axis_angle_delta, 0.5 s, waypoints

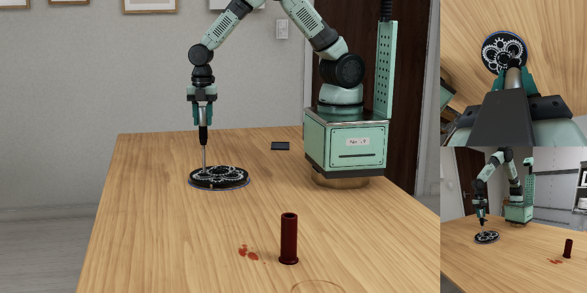R 465 -57 218, 0 0 -100, 97 -26 0, 34. Camera 613 1656 594, -11 -96 -26, -99 12 -2

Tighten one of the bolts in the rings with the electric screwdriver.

position: 0.0 0.0 -0.8; rotation: -0.21 -0.98 -0.06 0.1; gripper: 0.0
